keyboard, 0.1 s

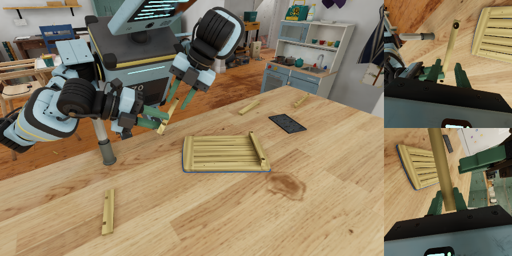R -87 286 476, 85 45 26, 48 -87 -6, 27. L -46 250 524, -48 88 3, 87 48 -14, 34. Base. Camera 506, -1 55 84, 100 1 0

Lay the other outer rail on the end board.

R> x12 L> a4 f6 e1
